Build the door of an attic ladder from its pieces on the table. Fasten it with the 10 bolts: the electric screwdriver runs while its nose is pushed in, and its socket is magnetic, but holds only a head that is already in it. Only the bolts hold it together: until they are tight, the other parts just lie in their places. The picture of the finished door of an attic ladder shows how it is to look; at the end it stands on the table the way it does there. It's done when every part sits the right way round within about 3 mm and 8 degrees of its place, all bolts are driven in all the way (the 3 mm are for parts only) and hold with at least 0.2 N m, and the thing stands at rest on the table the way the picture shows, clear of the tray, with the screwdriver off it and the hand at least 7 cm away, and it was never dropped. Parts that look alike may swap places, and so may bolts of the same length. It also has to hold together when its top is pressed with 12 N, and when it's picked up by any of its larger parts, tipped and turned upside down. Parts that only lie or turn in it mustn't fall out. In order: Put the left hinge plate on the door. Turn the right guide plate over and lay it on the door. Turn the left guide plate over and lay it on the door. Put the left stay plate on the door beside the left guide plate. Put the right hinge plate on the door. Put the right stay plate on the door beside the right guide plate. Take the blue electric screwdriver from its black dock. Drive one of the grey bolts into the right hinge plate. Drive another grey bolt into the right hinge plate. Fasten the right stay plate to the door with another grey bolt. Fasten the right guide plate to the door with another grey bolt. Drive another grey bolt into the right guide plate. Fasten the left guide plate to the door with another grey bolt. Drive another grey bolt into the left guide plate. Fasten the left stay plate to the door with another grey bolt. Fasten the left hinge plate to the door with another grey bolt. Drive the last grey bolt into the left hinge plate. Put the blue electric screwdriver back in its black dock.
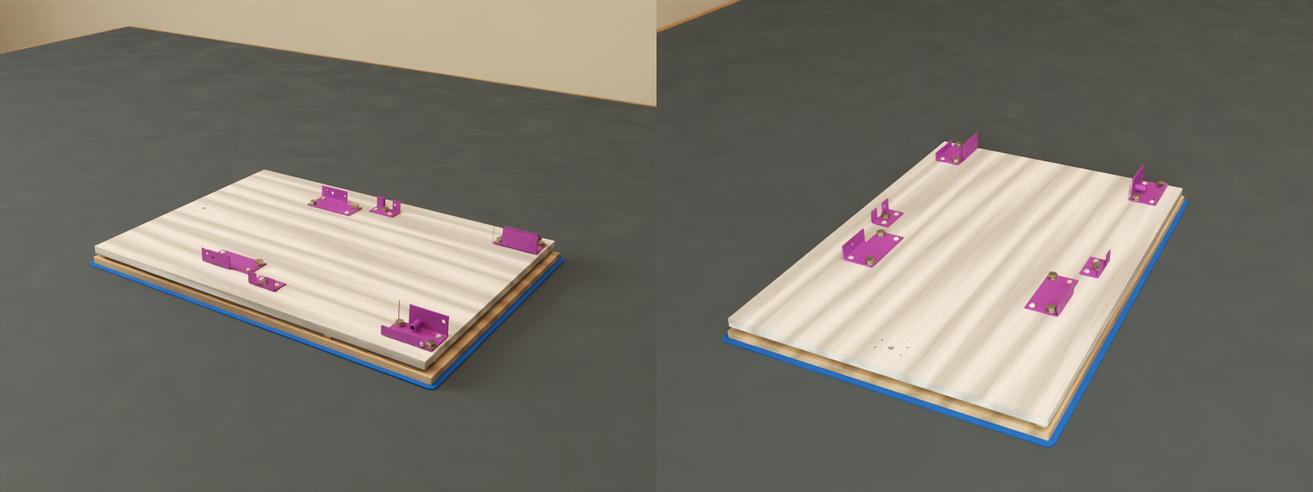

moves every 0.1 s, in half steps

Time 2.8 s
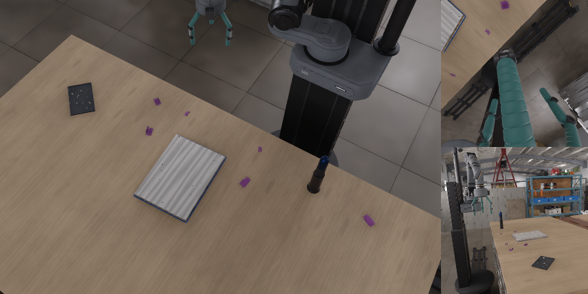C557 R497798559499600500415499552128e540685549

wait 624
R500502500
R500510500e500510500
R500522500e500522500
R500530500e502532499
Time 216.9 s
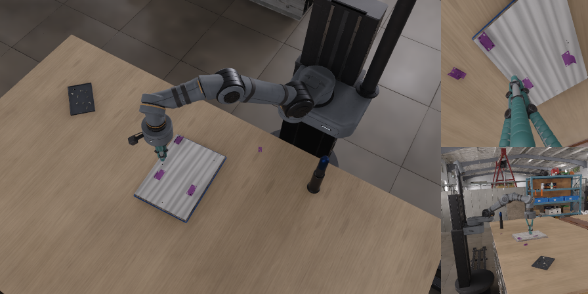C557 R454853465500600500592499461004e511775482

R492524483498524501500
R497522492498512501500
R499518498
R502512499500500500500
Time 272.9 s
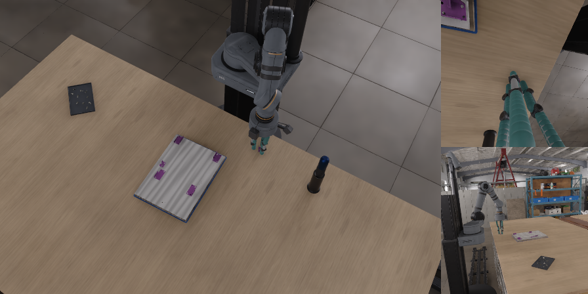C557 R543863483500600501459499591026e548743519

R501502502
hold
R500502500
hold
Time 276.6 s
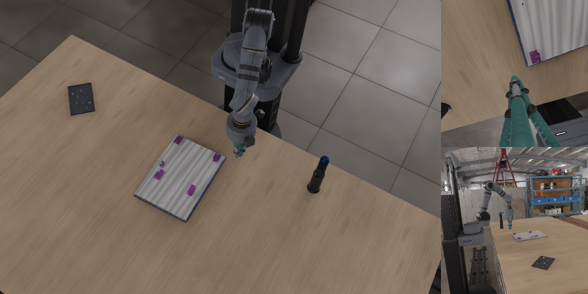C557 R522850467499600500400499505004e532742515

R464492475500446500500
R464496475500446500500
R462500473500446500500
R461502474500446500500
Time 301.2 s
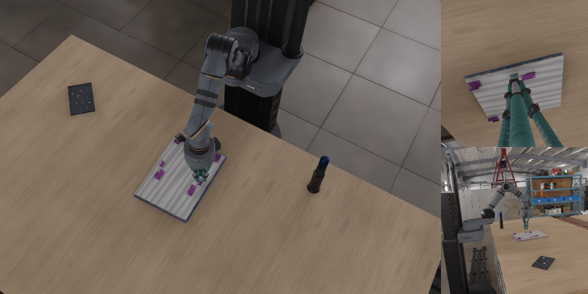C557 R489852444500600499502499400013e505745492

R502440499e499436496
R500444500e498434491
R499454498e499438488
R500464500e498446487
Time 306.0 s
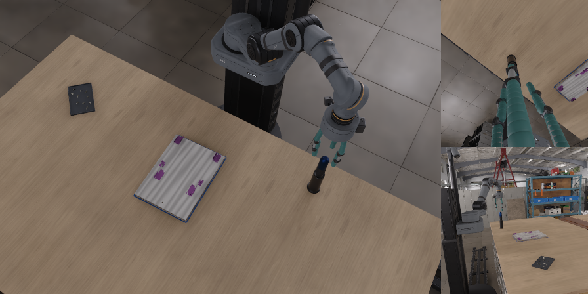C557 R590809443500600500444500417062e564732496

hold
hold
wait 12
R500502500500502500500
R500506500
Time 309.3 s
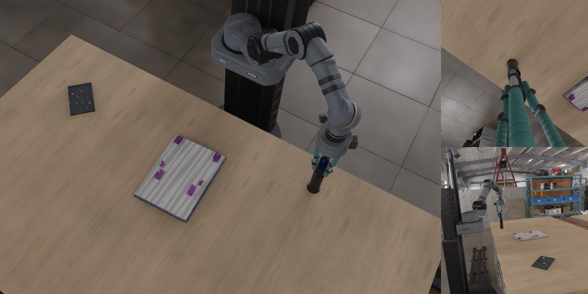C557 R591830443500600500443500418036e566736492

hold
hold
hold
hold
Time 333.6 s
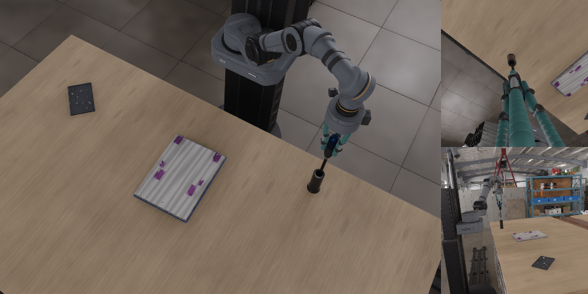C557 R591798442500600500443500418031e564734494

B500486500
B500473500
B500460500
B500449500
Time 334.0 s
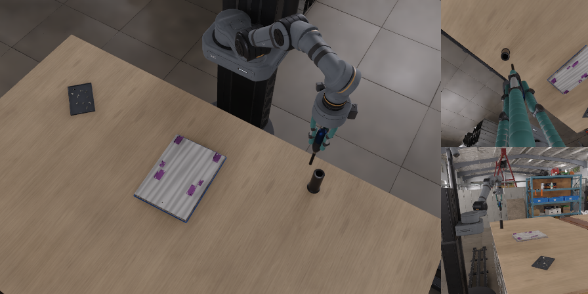C557 R582798448499600500443500418031e556734499

B500442500
B500440500
B500440500
B500443500
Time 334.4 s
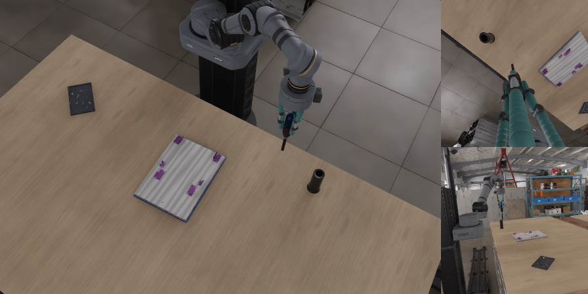C557 R560797461500600500443500418031e533733513

B500449500
B500459500
B500471500
R504502499 B500484500
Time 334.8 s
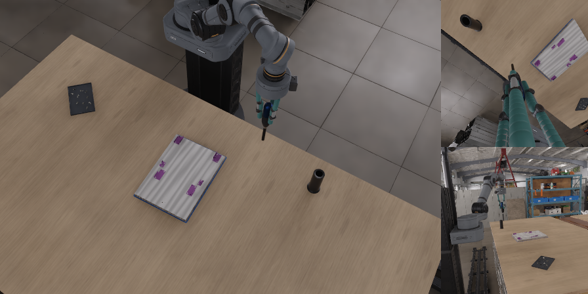C557 R542797472500600500443500418031e517733523

hold
hold
hold
hold
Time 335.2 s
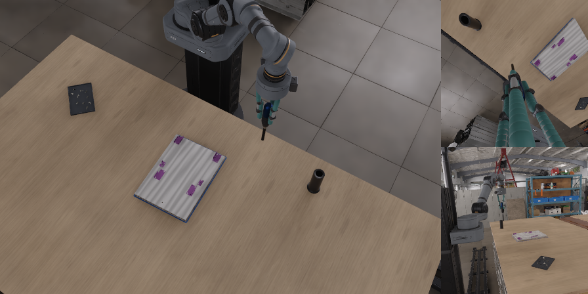C557 R543798472500600500443500418031e516734523

hold
hold
hold
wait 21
R498498501
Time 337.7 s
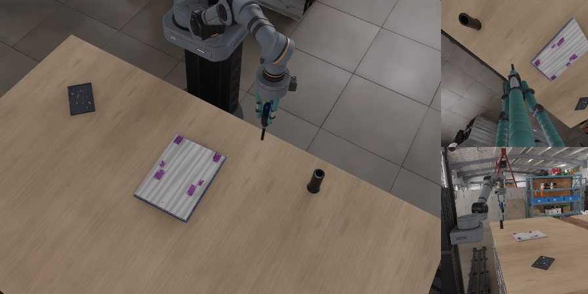C557 R543798472500600500443500418031e516733523

R489498506500502500500
R476498511500504500500
R452498516500512500500
R432500523500522500500
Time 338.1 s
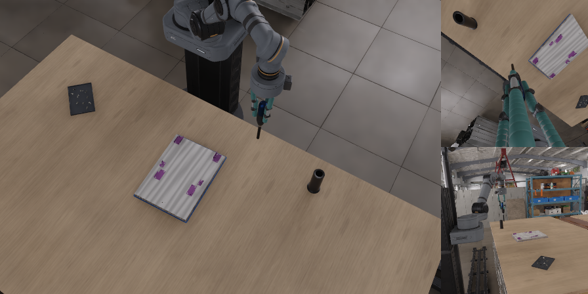C557 R537798474499600500439499421031e512729527

R416500531500532500500
R405500533500540500500
R401500534503544500500
R399502535503546500500
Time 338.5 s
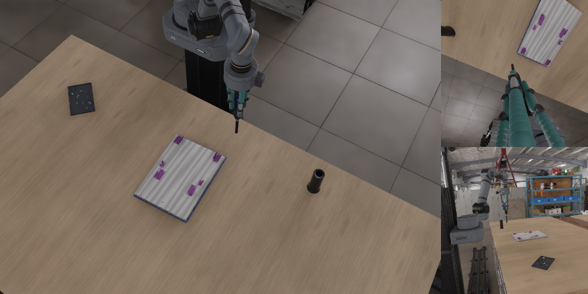C557 R517798481500600499419500441031e500721537

R399502535501546502500
R398500537501546502500
R398500537501546502500
R398502534501546502500e471492532
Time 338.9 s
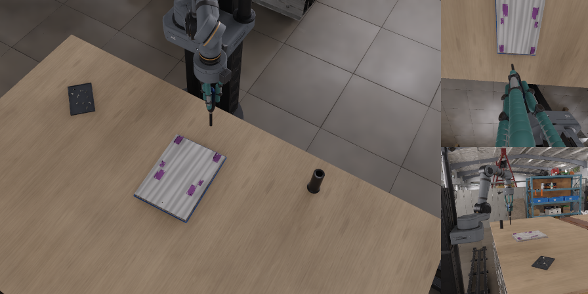C557 R495799488500600499404500473031e489717547

R401502534501546502500
R404502535502544503500
R399502535502544503500
R399504535503546500500
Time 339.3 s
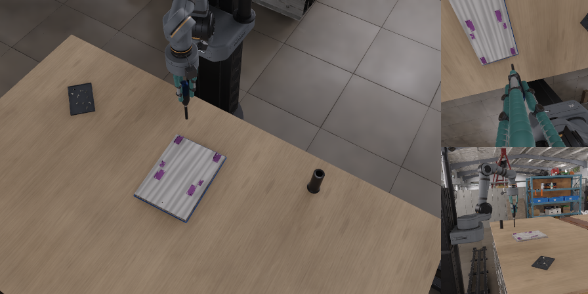C557 R473800496500600500400500508031e483716553

R401506534500546500500
R401510534501544502500
R404514535501542502500
R404520535501542502500
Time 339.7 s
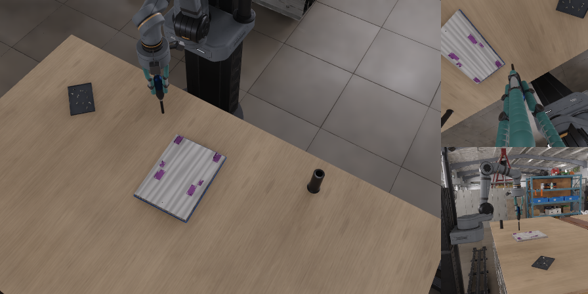C557 R451802504500600500409500541031e476716555

R404524535501542502500
R404524535500542503500
R404524535500542503500
R404524535500542500500
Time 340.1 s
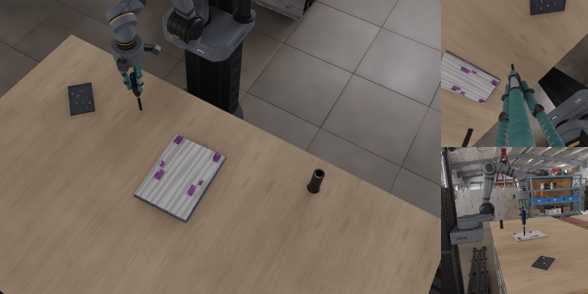C557 R432808510500600500424500565031e466716554

R402522533500542500500
R401522534500542503500
R402522533500542503500
R405522533500542503500
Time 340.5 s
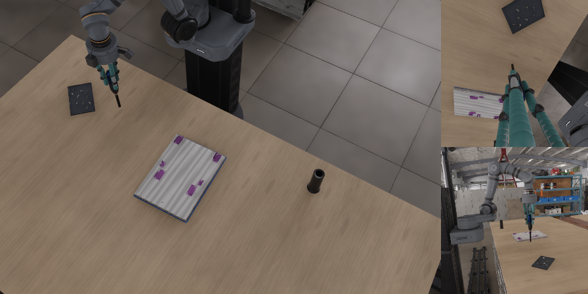C557 R408814519500600500452500588031e452718551

R404524532500542503500
R405524533500540503500
R410524533498540501500
R413524530498540501500
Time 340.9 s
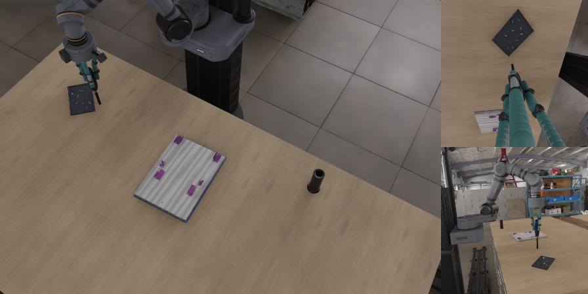C557 R387819526500600500482500598031e435722551

R424524525500532503500
R442524519500524503500
R466518511500514503500
R485512506500506503500
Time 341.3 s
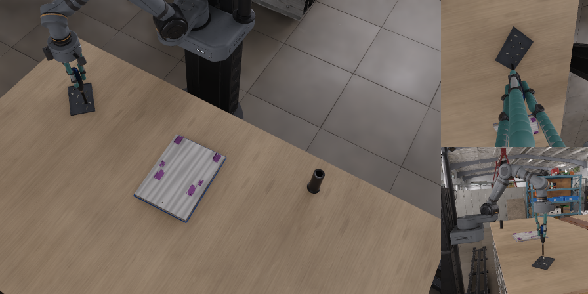C557 R374825531500600500501500600031e424727551

hold
R500500500500500500500
R500498497
hold
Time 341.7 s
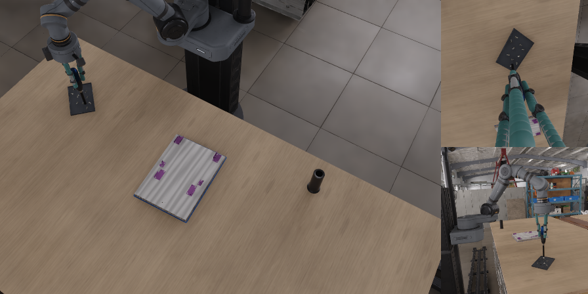C557 R373826531499600500502500600031e423727551

hold
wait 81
R502500499
R503502498
R505506496500498500500
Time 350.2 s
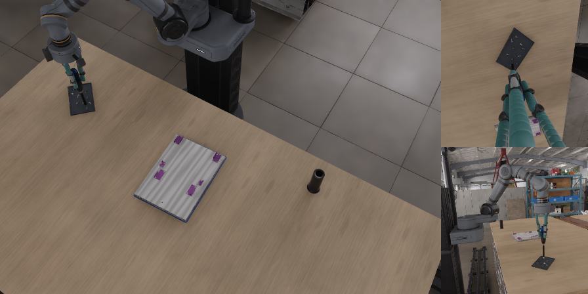C557 R373826531499600500502500600031e424727551

R506510495500496500500
R504510495500496500500
R502508496
R502506499500496500500
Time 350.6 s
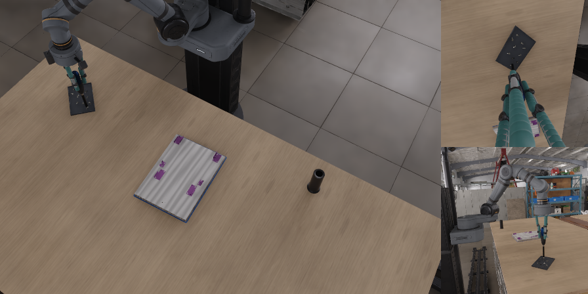C557 R374828530499600500500500600031e423728550

R501506502500492500500
R500502497500472500500
R501502492500446500500
R502502489500430500500
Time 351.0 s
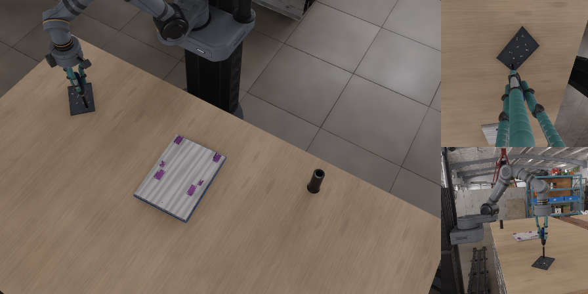C557 R374829529499600500477499597031e423728550

R503502490500420500500
R502502493499416498500
R500502497499416498500e497500500
R500502500499424498500
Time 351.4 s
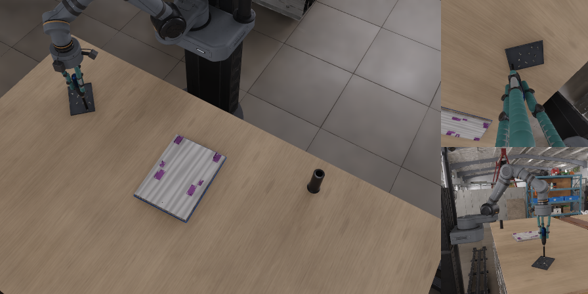C557 R375829527499600500425500566031e422727550

R500502500500438500500
R500502500500476500500
R498502501500526500500
R500502500500560500500
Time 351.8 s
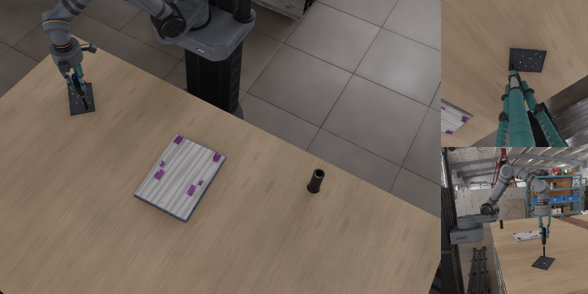C557 R375829527499600499414500552031e422727550

R500500500500576500500
R500500500500568500500
R500498500500546500500
R498492501501524502500
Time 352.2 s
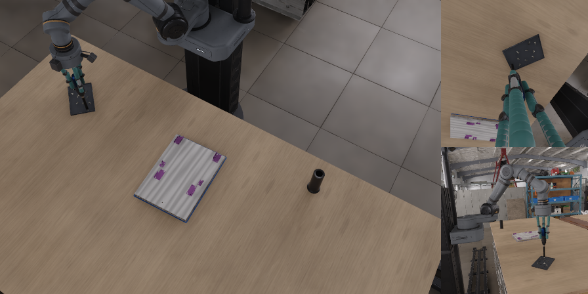C557 R375829527499600499447500585031e423728549

R494486502
R493486500500502500500
R491490502
R494494502
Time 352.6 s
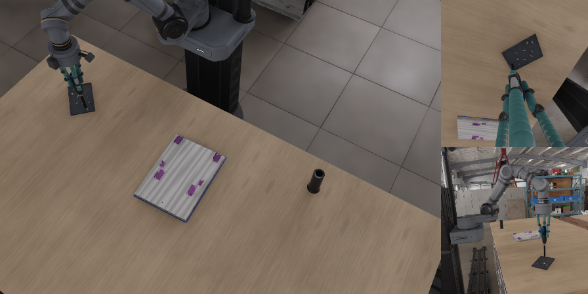C557 R374827528499600500451500587031e423728550

hold
hold
hold
R500498500
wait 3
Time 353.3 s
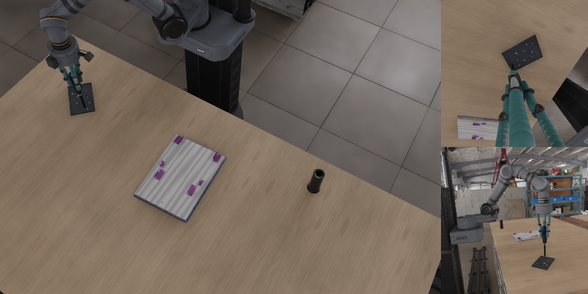C557 R373827528499600500451500587031e423728550

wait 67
R500498500500502500500
R504500499500508500500
R506504498500516500500
R509506498500520500500
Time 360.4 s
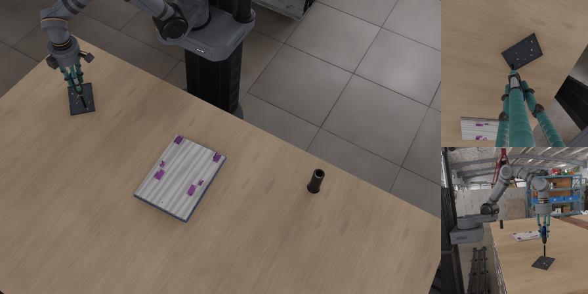C557 R374827527499600500456500590031e423728549

R507508500500518500500
R504508499500510500500
R503506500500506500500
R501504502500516500500
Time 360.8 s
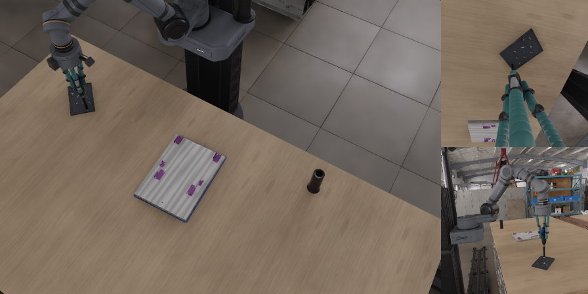C557 R375829527499600500465500594031e423728549

R500502500500532500500
R500502500500556500500
R500502500500576500500
R500502500500578500500
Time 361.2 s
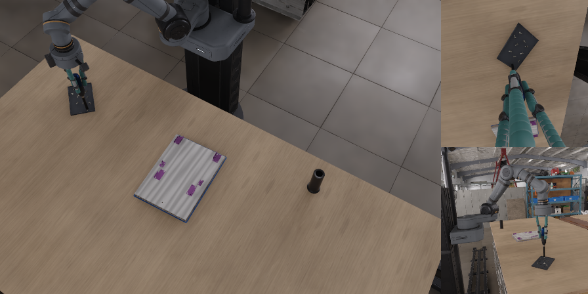C557 R375829527499600500505500600031e424729548

R500502500500560500500
R500502500500514500500
R500502500500468500500
R500502500500434500500
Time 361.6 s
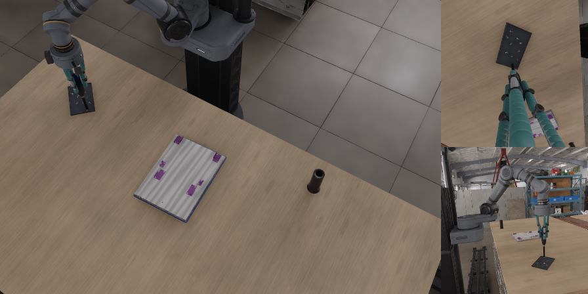C557 R375829527499600500518500598031e424729548

R500502500500424500500
R500500500500438500500
R500496500502458499500
R496490501502478499500
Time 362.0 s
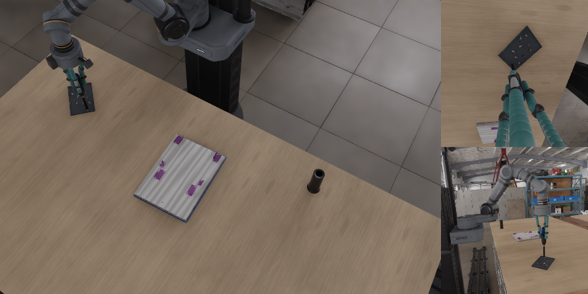C557 R375829527499600500473500596031e423728549

R492486503500494500500
R492486503
R494490502
hold
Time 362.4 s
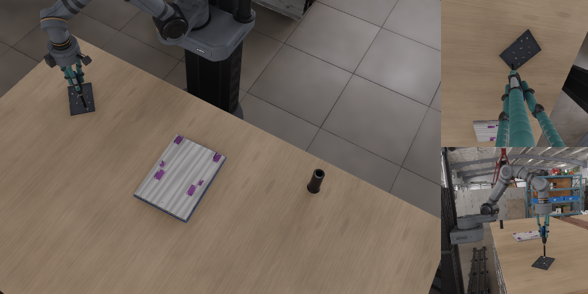C557 R374827528499600500470500596031e423728550

R498498501
hold
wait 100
R498498504499498498500
R493498508494494495500
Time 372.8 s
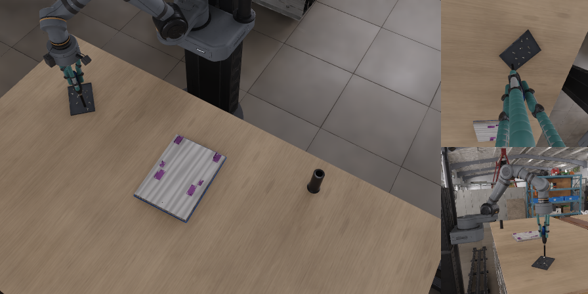C557 R373827528500600500470500595031e422728550

R486500515486490488500
R478502524480484483500
R471504532473480480500
R472506536468478481500
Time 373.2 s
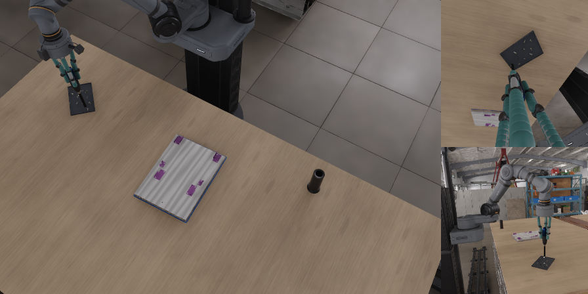C557 R369827533512598487460517590031e411730558

R473510538465478484500
R477512540464480485500
R480516540463482488500
R483520540461484492500
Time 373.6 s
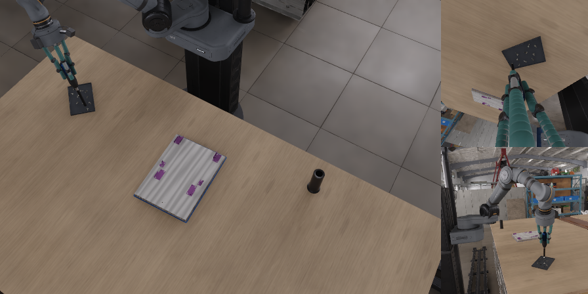C557 R364830541527589464451545575031e395737572

R484524539460486493500
R487526540459488495500
R490530537457488499500
R494530535458490501500
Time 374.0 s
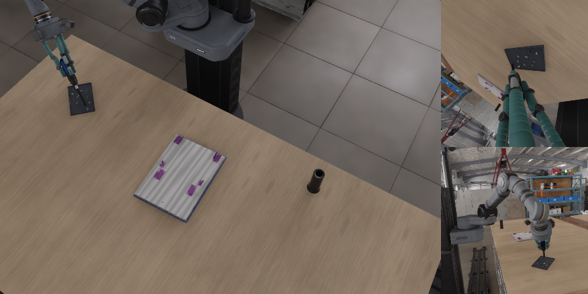C557 R361836550535573442446567551031e382748589

R497530532460492503500
R500532530460496507500
R503534528462498509500
R505534526464498509500
